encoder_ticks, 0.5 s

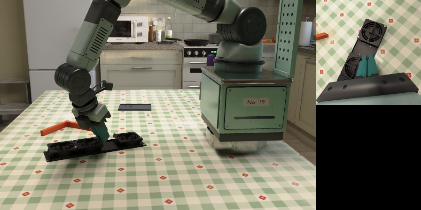R joints -17 63 3 89 -24 56 -16, 433 49 51, -30 -40 -86, -80 60 0, 6. Camera 362 1009 400, -10 -96 -25, -100 10 1
1859,2766,2083,3060,1779,2688,1861,6

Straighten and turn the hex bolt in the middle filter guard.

1859,2774,2082,3054,1778,2685,1861,0
